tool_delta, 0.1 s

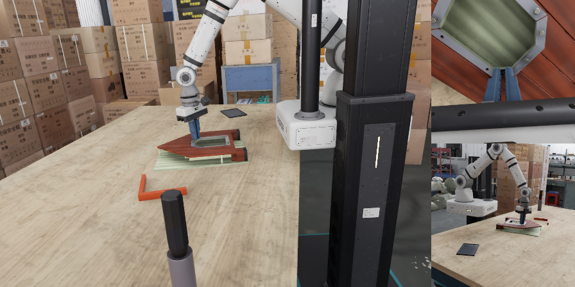R -103 369 1106, 4 100 5, -69 7 -72, 6. Base. Camera 427, -3 34 94, 100 8 0

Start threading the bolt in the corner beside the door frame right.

R500500502500503553494 B500500500
